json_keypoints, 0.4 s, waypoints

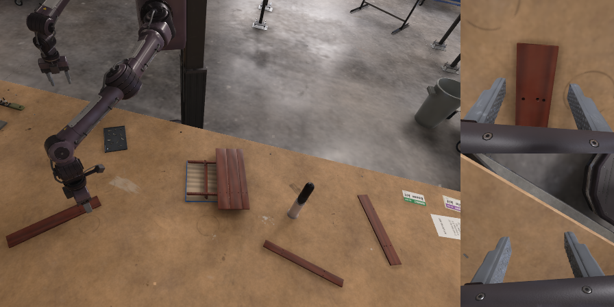R 531 18 110, 0 0 -100, -100 -9 0, 60. L 450 660 38, 2 1 -100, -30 95 0, 70. Base. Camera 211 1296 1038, -28 -57 -77, -95 30 12
{"right": {"points": [530.9, 18.2, 229.6, 571.3, 22.1, 109.8, 491.6, 14.5, 109.4]}, "left": {"points": [447.9, 658.4, 158.0, 436.8, 702.5, 38.2, 463.7, 616.6, 37.9]}, "base": [0.0, 0.0, 0.000]}

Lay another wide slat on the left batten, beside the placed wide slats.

{"right": {"points": [530.5, 18.2, 229.8, 570.8, 22.0, 109.9, 491.2, 14.4, 109.6]}, "left": {"points": [447.0, 656.8, 130.5, 433.7, 701.0, 10.9, 460.4, 615.0, 10.0]}, "base": [0.0, -0.1, 0.000]}
